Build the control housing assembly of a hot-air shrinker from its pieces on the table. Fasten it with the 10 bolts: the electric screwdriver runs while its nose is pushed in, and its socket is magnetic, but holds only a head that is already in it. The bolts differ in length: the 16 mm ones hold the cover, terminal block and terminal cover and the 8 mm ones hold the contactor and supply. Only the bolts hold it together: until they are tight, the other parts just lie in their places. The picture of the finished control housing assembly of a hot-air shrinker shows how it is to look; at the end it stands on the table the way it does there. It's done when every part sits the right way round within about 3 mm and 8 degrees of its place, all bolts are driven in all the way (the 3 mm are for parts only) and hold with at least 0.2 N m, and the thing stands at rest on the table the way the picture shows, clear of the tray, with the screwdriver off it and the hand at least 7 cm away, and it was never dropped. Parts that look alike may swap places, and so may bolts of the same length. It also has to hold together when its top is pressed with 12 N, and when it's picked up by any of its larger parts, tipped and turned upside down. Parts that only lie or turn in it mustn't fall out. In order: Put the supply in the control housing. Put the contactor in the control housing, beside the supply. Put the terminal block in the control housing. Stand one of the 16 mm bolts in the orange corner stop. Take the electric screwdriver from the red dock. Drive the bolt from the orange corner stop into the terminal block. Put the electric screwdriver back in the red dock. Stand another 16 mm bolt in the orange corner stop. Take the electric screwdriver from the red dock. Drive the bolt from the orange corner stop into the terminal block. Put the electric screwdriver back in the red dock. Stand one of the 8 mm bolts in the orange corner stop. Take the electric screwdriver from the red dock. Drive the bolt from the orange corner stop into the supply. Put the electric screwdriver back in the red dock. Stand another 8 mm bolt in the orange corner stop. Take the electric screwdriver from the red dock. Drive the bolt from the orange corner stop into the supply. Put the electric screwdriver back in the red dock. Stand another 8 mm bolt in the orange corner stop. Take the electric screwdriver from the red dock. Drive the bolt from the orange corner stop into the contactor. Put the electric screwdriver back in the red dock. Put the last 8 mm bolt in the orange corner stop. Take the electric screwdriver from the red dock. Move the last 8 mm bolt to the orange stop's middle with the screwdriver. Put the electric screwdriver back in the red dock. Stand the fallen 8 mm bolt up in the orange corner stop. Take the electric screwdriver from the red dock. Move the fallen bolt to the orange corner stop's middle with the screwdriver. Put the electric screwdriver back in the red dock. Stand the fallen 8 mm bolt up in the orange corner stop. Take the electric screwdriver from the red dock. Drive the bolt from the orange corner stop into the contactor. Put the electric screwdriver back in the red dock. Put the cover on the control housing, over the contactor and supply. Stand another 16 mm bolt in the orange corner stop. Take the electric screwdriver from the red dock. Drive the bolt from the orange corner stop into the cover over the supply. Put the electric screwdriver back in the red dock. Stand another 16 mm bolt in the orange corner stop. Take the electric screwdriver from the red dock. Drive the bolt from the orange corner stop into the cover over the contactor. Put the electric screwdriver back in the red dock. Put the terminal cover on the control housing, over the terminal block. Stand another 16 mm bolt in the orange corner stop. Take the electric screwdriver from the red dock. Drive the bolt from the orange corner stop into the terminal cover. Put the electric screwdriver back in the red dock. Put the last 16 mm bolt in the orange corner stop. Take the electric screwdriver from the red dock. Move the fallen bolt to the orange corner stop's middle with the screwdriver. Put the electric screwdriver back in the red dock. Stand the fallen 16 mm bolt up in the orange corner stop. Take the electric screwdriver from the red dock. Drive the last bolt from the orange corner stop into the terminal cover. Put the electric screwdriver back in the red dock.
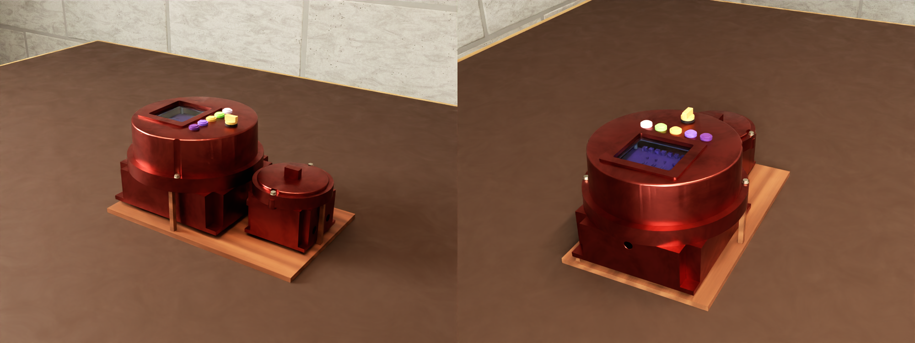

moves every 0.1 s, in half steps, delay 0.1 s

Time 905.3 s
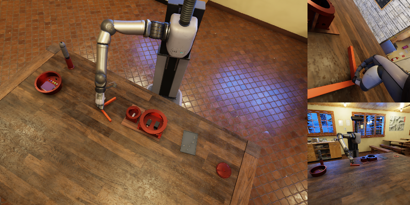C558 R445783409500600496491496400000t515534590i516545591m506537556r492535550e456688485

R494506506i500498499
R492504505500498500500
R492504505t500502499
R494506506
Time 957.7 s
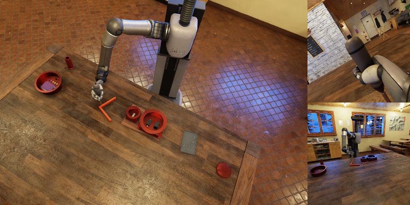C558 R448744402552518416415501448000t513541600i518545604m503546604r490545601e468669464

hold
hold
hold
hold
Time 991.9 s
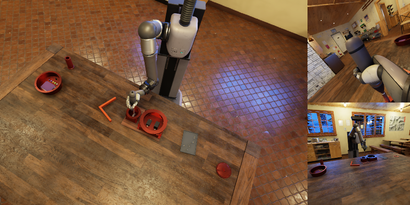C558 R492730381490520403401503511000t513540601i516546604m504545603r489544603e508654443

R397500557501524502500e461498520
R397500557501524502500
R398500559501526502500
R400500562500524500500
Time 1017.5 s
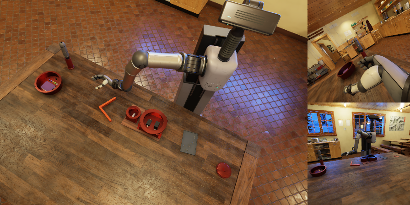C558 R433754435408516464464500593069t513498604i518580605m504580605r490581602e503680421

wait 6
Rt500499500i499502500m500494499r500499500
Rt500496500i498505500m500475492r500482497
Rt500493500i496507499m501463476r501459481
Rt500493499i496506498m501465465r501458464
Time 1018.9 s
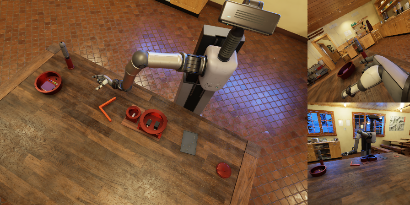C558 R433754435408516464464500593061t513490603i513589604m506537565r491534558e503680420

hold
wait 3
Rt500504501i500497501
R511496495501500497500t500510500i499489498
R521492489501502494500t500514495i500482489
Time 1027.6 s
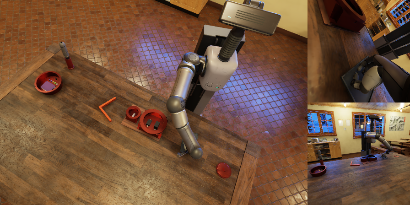C558 R577790348500600499497502600005t514526591i515551592m506536562r492534556e546696367

R501504502
R501504502
R501506502
R501498502i500501500
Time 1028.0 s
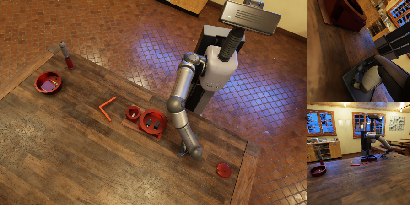C558 R576791349500600499497501600004t514526591i515551591m505536562r492534556e546697367

hold
Ri500502501
Ri500501501
hold
hold
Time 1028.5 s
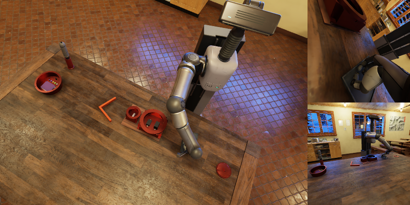C558 R576791349500600498497502600005t514526591i515552592m505536562r492534556e546696367

hold
Rt501502500i500499500
Rt501502499i500498499r500500499
Rt501504498i501496498m500500498r500500498
R501500502t500504498i500496498m500500497r500500497
hold
R501502502t500503499i500498499m500500497r500500498
Ri500498500m500500497r500500498
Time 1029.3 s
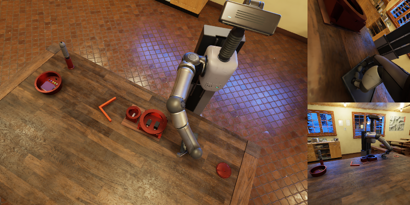C558 R576791349500600498497502600000t515531589i516548590m506536560r492534553e546696367

Rr500500498
R503500501t500502500i500498500m500500497r500500498
Rt499498502i499502502m500500499r500500499
R503502501i499503502m500500505r500500505
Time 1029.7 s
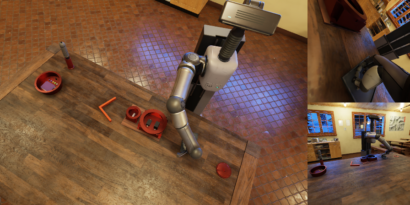C558 R576791349500600498497502600000t515533588i516546590m506536556r492534551e546697367

R501498502i499504503r500500505
Ri499504503
R501500502t500499501i499504503
Rm500500502
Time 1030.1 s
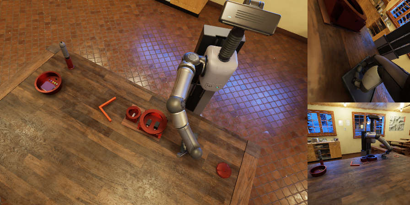C558 R576791349500600498497502600000t514531590i516547591m506536561r492534555e546697367

Ri499504502
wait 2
Rt500505500i500496501
hold
Rt500505500
Rt500500499i500499499
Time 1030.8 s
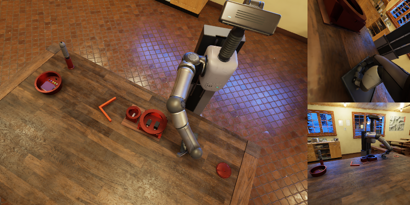C558 R577791349500600499497501600000t514534591i516546592m506536563r492534555e546697367

R502502499t501502498i501497498m500501498r500500499
Rt501503497i501496497m500500497r500500497
Rt501504498
Rm500500497
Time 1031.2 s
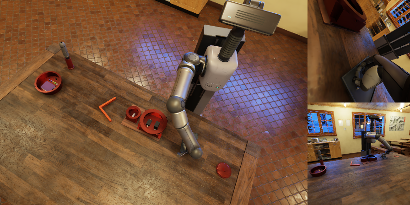C558 R577791349500600499497501600000t515534590i516545591m506537562r492534555e546697367

Rm500500497r500500498
Rr500500498
Rm500500497r500500498
Rr500500498
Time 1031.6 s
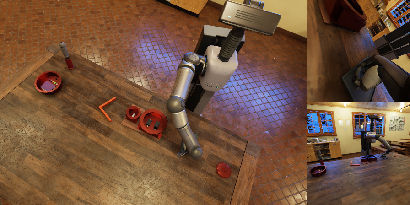C558 R577791349500600498497502600000t515534590i516545591m506536557r492534551e546697367

Rm500500497r500500498
Rr500500498
Rm500500498r500501498
Rm500501498
hold
Rr500501499
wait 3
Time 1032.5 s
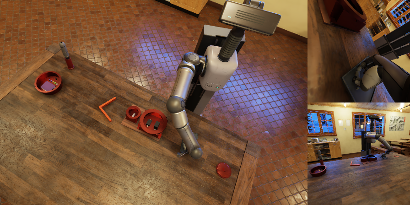C558 R577791349500600498497502600000t515534590i516545591m506537553r492536547e546697367

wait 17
R500494500t500503499
R500486500t500502499i500497499m500500501r500500501
R500478500
R503470501m500500502
R503454501r500500501
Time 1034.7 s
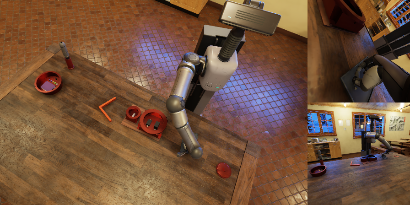C558 R576789349500600498497502600000t515534590i516545591m506537553r492536548e546695367

R502434499m500500502
R500410500r500499501
R501396502r500499501
R502396503
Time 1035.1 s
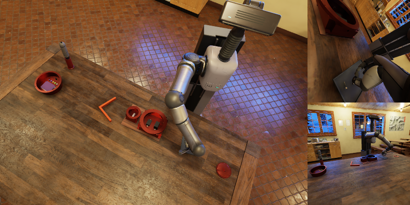C558 R576776348500600498497502600000t515534590i516545591m506537555r492535549e543688369

R502406503t500502499
R501428502r500500501
R501448502
R501472502m500500501
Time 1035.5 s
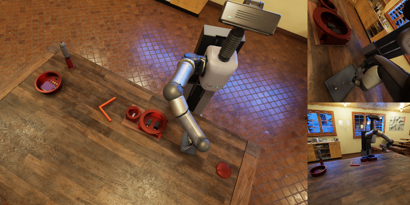C558 R576761349501600498497502600000t515534590i516545591m506537555r492535550e540678372

hold
R501496502
hold
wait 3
B498499500
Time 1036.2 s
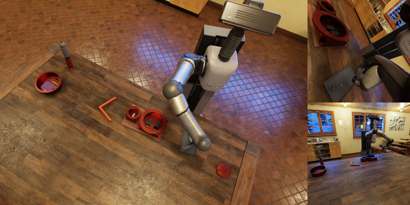C558 R576758349500600498497502600000t515534590i516545591m506537556r492535550e539676373

B492495500
R502498503 B483489500
B475482500
B467477499
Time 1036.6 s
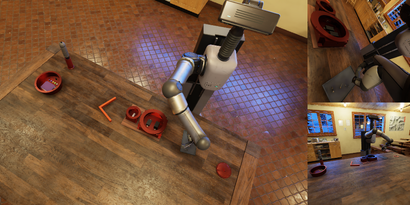C558 R575759352500600499497501600000t515534590i516545591m506537556r492535550e537676377

B460473499
B454469500
B449465500
B446463499
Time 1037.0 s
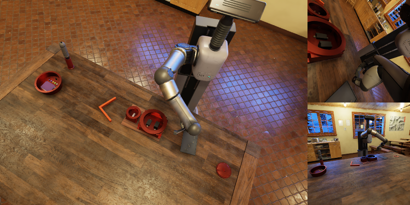C558 R566758371500600499497501600000t515534590i516545591m506537556r492535550e528676395

B445463499
B445463499
B445463500
B448464500
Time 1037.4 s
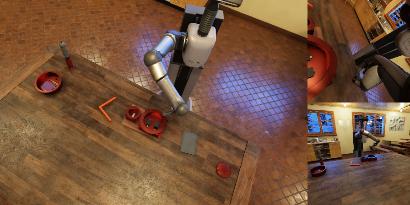C558 R553758397500600498497502600000t515534590i516545591m506537556r492535550e516676421

B452467499
B457471499
B463475500
Rt500501500 B471480500
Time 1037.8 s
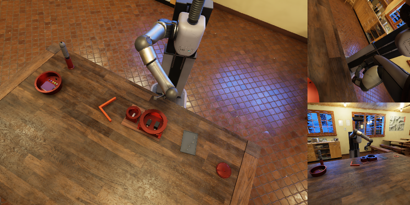C558 R541758421501600498497502600000t515534590i516545591m506537556r492535550e504676445

B479486500
B488492500
Rt500502499
hold
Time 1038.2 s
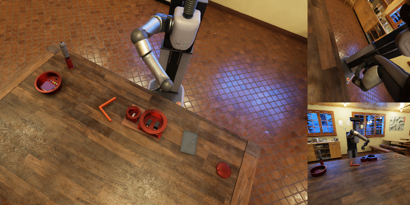C558 R536758432501600498497502600000t515534590i516545591m506537556r492535550e499676455

hold
hold
hold
hold
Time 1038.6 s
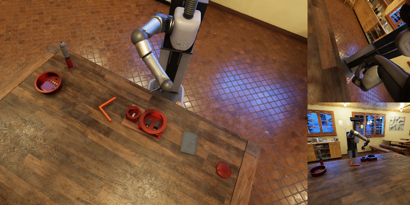C558 R537758431500600499497501600000t515534590i516545591m506537556r492535550e499676455

hold
hold
hold
hold
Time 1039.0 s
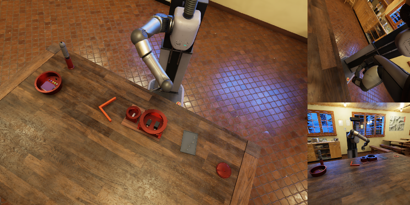C558 R536758431500600498497502600000t515534590i516545591m506537556r492535550e499676455

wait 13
R500500500500498500500
R496500500500494500500
R489502497500488500500
R481502495500480500500
R471504492499472503500
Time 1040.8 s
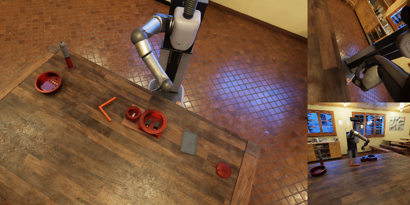C558 R535758431501600499494501600000t515534590i516545591m506537556r492535550e499676455

R464506492499464503500
R459508490499460503500
R456508490500458500500
R456508490500456500500
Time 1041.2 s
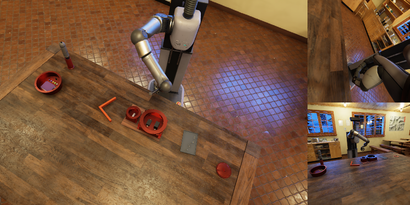C558 R529760429500600498474501597000t515534590i516545591m506537556r492535550e499676455

R456508490499456503500
R458508489499456503500
R458508489499458503500
R456508490499458503500
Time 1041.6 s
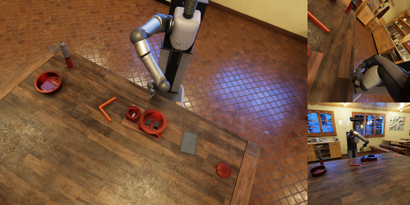C558 R521761427500600498449501586000t515534590i516545591m506537556r492535550e498676456

R456508490498456501500
R458508489498456501500
R456508490501456502500
R455508488501456502500
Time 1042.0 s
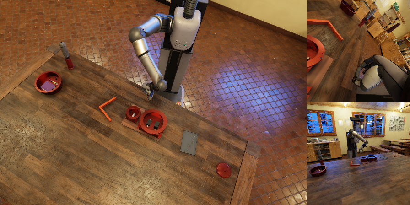C558 R513763425500600498428501569000t515534590i516545591m506537556r492535550e496675458

R453508489499458503500
R455508488498458501500
R455508488498458501500
R455506488499456503500
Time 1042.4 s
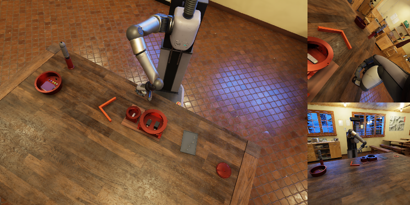C558 R504765423500600498412500547000t515534590i516545591m506537556r492535550e493674460

R456506490499456503500
R456506490499456503500
R456506490500456500500
R454508491500458500500
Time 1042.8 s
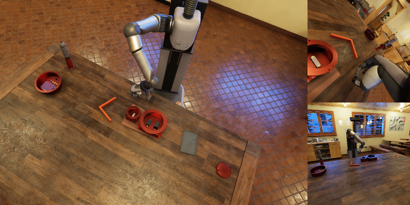C558 R496767421499600498402500522000t515534590i516545591m506537556r492535550e489673463

R456508490500458500500
R456508490499456503500i501497498
R455508488499456503500
R455508488499456503500
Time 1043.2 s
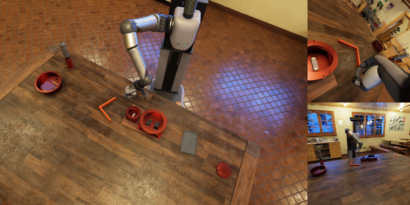C558 R487768419500600498400499495000t514534590i516545591m506537556r492535550e484672468

R455506488498458501500
R456506490498458501500
R456506490498458501500
R457506487499456503500
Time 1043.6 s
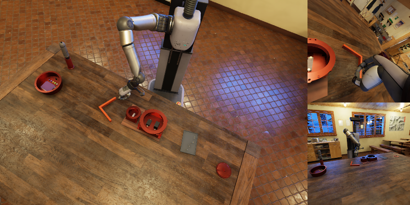C558 R479770417499600498405499468000t514534590i516544591m506537556r492535550e480672473

R457508487499456503500
R457508487498456501500
R455510488500458500500e472514531
R455508488500458500500
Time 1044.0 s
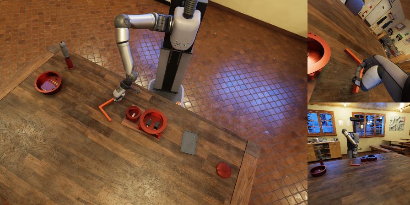C558 R470772415499600497417498444000t514534590i516544591m506537556r492535550e475673478

R455508488498458501500
R456508490499456503500
R458508489499456503500
R458508489499456503500
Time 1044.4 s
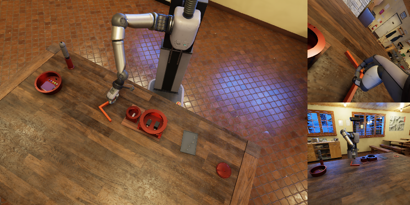C558 R462774413499600497435497424000t514534590i516544591m506537556r492535550e472675483

R458508489500458500500
R456506490500458500500
R456506490498458501500
R458506489498456501500
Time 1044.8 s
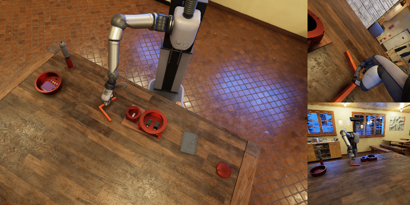C558 R454775411500600497458497409000t514534590i516544591m506537556r492535550e471677483

R458506489498458501500
R462508488501462502500
R470514490501472502500
R481520493500480500500
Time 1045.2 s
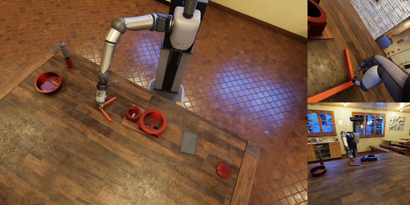C558 R446777409500600496483497402000t514534590i516544591m506537556r492535550e471682481

R491526496
R496528500498496501500
R499518503
R501508502
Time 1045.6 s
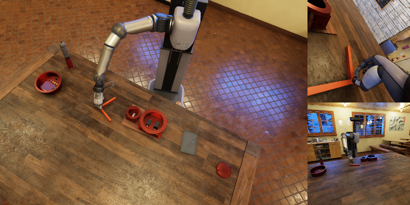C558 R443782408500600497492497400000t514534590i516544591m506537556r492535550e471688479

hold
R503498501
hold
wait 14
Rt501502500
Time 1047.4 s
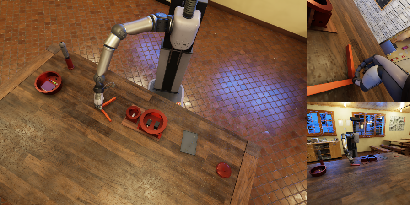C558 R443783408500600496492496400000t514534590i516544591m506537556r492535550e471689479

hold
hold
Rt500502499
Ri500498499
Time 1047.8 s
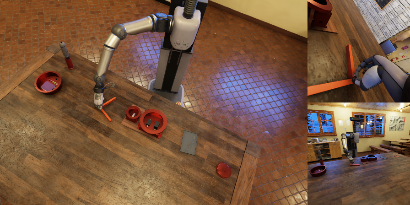C558 R443783408500600496492496400000t515534591i517543590m506537556r492535550e471689479

Rt500503498
Ri500499500
hold
R502500503
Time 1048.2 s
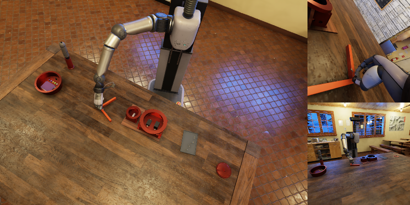C558 R443783408500600496492496400000t515535590i516543591m506537556r492535550e471689479

R501504506
R501506509
R500508512
R500506512
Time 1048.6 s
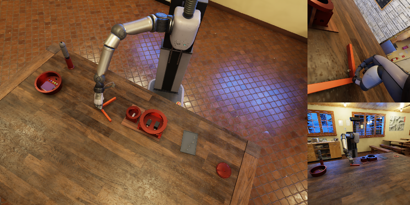C558 R443784409500600496492496400000t515535590i516543591m506537556r492535550e470690480

R501508509
R501508506
R502510503
R501508502
